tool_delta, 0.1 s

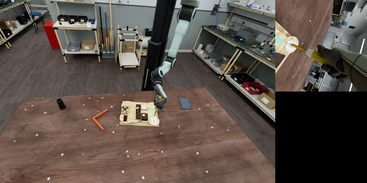R 160 645 534, -58 39 -72, 80 9 -60, 0, tips 80 114 95, 28 41 84, 7 39 70, -16 38 59. Base. Camera 1592, 6 68 73, 100 -9 0

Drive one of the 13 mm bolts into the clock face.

R500500500500501500500t498500501i500500497m500504499r500504499 B500500500
